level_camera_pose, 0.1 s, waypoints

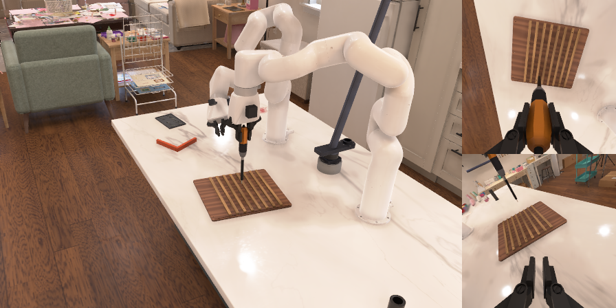R -27 851 1723, 7 46 -89, -94 32 10, 11. L 59 685 1365, 0 100 0, 89 0 46, 27. Camera 1740, 1 49 87, 100 -2 0
R493713681507546411406532510011 L515671591500600500589500546027

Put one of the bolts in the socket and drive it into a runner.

R491713684506549413411542518011 L517676582500600500589500546001
